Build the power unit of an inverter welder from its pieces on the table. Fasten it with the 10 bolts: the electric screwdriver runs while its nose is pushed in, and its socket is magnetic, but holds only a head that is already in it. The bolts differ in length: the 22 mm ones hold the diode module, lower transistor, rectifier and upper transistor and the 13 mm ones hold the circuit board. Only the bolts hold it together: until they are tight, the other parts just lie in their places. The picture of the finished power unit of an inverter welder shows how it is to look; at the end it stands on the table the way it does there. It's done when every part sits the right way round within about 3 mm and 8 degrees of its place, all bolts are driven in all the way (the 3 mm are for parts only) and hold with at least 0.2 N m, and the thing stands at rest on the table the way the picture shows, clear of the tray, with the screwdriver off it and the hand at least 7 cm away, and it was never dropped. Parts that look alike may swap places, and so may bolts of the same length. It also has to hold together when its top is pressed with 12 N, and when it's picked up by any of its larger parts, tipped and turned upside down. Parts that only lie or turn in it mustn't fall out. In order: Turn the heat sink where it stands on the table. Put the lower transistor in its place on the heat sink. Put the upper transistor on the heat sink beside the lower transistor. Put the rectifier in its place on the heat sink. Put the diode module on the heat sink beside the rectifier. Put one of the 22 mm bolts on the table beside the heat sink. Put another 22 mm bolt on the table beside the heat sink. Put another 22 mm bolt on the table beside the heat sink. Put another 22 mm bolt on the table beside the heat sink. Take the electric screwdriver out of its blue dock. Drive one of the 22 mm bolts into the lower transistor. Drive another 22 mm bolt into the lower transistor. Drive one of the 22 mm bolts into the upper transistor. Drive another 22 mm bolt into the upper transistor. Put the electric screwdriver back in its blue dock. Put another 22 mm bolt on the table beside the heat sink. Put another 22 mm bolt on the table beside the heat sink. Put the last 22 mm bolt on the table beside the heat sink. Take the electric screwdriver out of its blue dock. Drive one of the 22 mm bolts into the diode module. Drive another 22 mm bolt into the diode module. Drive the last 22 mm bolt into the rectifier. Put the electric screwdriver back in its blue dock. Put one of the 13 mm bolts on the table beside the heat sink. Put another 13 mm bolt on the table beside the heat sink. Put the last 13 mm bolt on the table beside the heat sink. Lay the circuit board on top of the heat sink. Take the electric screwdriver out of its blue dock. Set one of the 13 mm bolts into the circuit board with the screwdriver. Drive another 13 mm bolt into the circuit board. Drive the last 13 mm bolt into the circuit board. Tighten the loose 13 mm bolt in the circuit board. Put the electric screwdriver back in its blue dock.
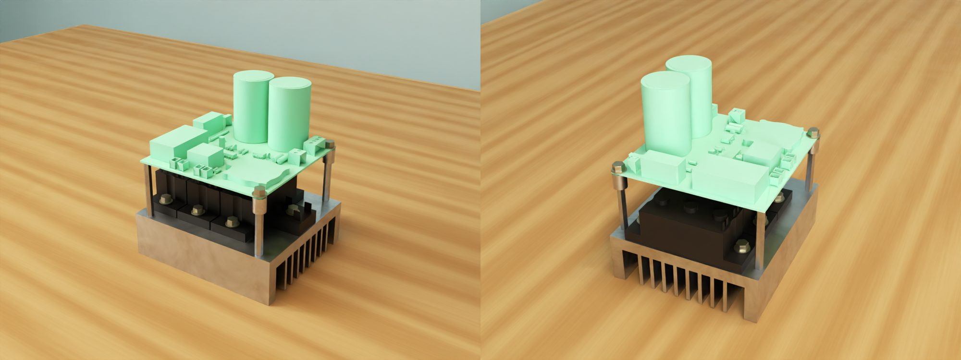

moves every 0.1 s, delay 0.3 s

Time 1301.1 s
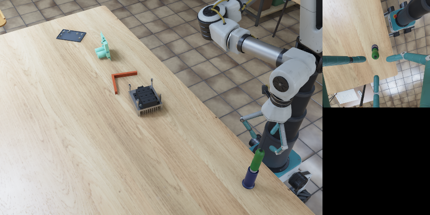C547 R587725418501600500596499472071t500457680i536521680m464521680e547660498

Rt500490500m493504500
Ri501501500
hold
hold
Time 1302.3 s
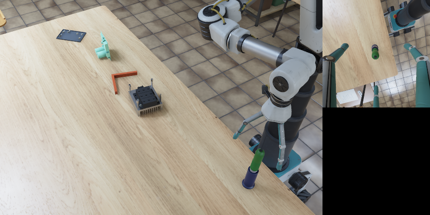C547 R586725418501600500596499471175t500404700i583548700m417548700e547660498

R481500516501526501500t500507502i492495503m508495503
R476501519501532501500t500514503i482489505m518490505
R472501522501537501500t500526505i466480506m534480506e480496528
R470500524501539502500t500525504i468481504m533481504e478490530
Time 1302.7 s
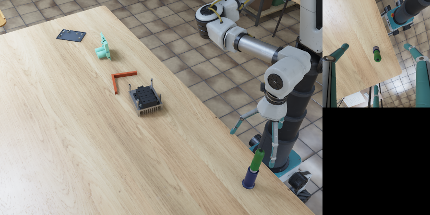C547 R583725421501600501590500457175t500405700i582547700m418547700e545661501

R470499525501540502500t500532501i461478498m540477498
R471500526501540502500t500520498i477487496m523487496
R471500525501540501500t500484494i523514494m476514494
R470501525501540501500t500497495i518510496m482511496
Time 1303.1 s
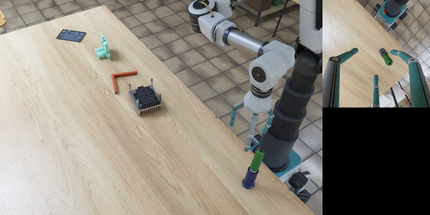C547 R574725429500600501565501424098t500436706i544525707m456525707e539661510

R470503525501540501500t500498496i516509496m484509496
R470504525501540502500t500496499i510505498m491505498
R470506525501540502500m489506499
R470507525501540502500t500499500i501501500m499501500
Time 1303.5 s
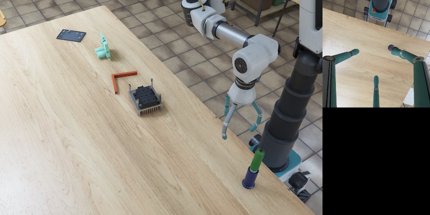C547 R564726438499600502523502403101t500441700i548528701m452528701e534662520

R470508525501539501500t500504500i497498500m503498500e494505534
R471509525500539501500t500501500i498499500m503499500
R471509525500540501500t500504500i496498500m504498500
R471509525500540501500t500508500i493496500m507496500
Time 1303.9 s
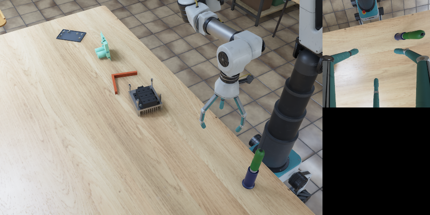C547 R554728447499600503477503403115t500436700i556532700m444532700e532665531

R471509525501540501500t500511500i490495500m510494500
R471509525501540501500t500511500i490494500m510494500
R470509525501540502500t500511500i490495500m509495500
R470508525501540502500t500507499i491495499m509495499
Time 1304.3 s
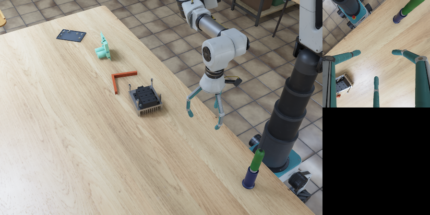C547 R544731455500600504436503423101t500443700i549528700m451528700e530667542

R470509525501540501500t500521496i474485495m526485495e500503529
R471509525500540501500t500525495i469482492m531482492
R471509525500540501500t500536490i459476484m541476484
R471509525500540501500t500529492i471483488m530483488
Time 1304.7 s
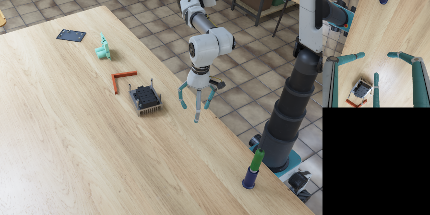C547 R534735463500600505408502460071t500457699i536521699m464521699e531669552

R470509525500540501500t500490506i517510509m483510509
R470509525501540501500t500486508i513510510m486511510
R470509525501539501500i509507507m490507507
R470508525501539501500t500506499i491495498m509495498
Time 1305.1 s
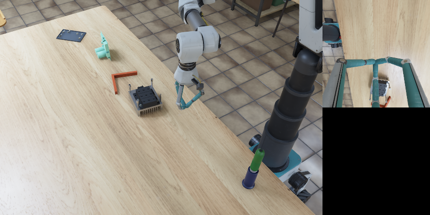C547 R524738472502600504400502506000t500491692i504500690m496500690e531671561

R471508525500540501500t500520494i475486490m525485490e503501520
R471508525500540502500t500522492i474485488m526485488
R471508525500540502500t500526489i469482483m531483483
R471508524500540501500t500520492i473486486m528486486
